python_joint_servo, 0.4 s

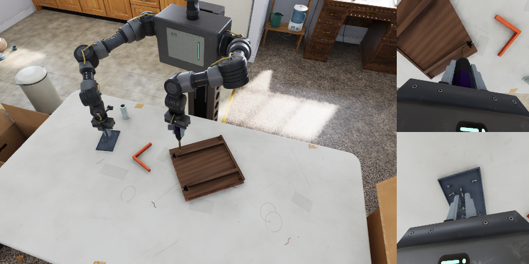R joints 78 32 -101 79 -72 -7 118, 558 -285 34, -1 0 -100, -32 95 0, 12. L joints 111 19 -116 107 -66 13 -4, 500 154 219, 0 0 -100, -1 -100 0, 33. Torso joints 746. Base. Camera 1174 589 1166, -58 -28 -76, -45 89 1
right.servo_j([1.364, 0.562, -1.755, 1.378, -1.251, -0.115, 2.058])
right.gripper.move(0.012)
left.servo_j([1.935, 0.339, -2.031, 1.876, -1.153, 0.232, -0.071])
left.gripper.move(0.033)
torso.move(0.746)
base.move(0.000, 0.000, 0.000)

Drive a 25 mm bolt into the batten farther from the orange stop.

right.servo_j([1.363, 0.562, -1.755, 1.379, -1.251, -0.116, 2.059])
right.gripper.move(0.010)
left.servo_j([1.925, 0.336, -2.037, 1.857, -1.150, 0.228, -0.085])
left.gripper.move(0.000)
